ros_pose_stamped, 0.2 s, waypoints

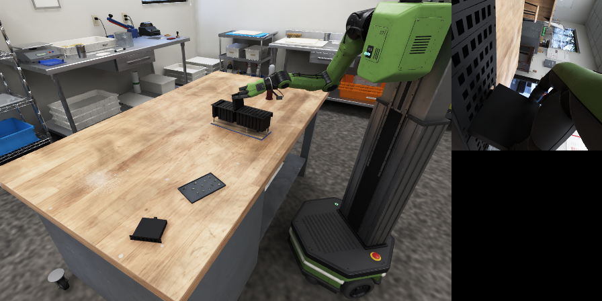R 526 -339 169, 68 -61 -40, 69 71 10, 46, tips 16 4 125, 15 84 125, 7 45 63, -10 43 56. Base. Camera 777 816 606, -13 -83 -54, -99 16 0
pose: {position: {x: 0.5262, y: -0.3386, z: 0.1688}, orientation: {x: 0.339, y: 0.766, z: -0.168, w: 0.520}}
gripper: {position: 0.0456}
thumb: {thumb_x: 0.0160, thumb_y: 0.0039, thumb_z: 0.1247}
index: {index_x: 0.0146, index_y: 0.0841, index_z: 0.1251}
middle: {middle_x: 0.0067, middle_y: 0.0449, middle_z: 0.0627}
ring: {ring_x: -0.0098, ring_y: 0.0426, ring_z: 0.0563}
base: {forward: 0.0000, left: 0.0000, turn_left: 0.000}

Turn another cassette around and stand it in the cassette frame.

pose: {position: {x: 0.5264, y: -0.3392, z: 0.1672}, orientation: {x: 0.339, y: 0.766, z: -0.168, w: 0.520}}
gripper: {position: 0.0306}
thumb: {thumb_x: 0.0170, thumb_y: 0.0314, thumb_z: 0.1222}
index: {index_x: 0.0174, index_y: 0.0554, index_z: 0.1202}
middle: {middle_x: 0.0066, middle_y: 0.0451, middle_z: 0.0633}
ring: {ring_x: -0.0098, ring_y: 0.0423, ring_z: 0.0567}
